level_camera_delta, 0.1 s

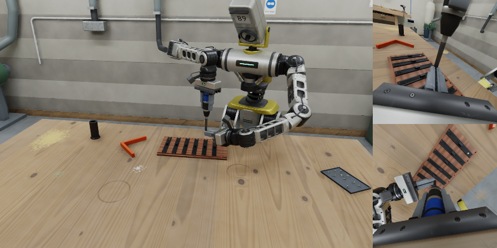R 91 412 1122, 0 100 0, -70 0 72, 31. L 99 536 1114, -68 22 70, 72 0 70, 2. Base. Camera 623, 0 40 91, 100 -1 0

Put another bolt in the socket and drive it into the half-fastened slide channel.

R501503500500500500490 L498500502511500511498 B500500500
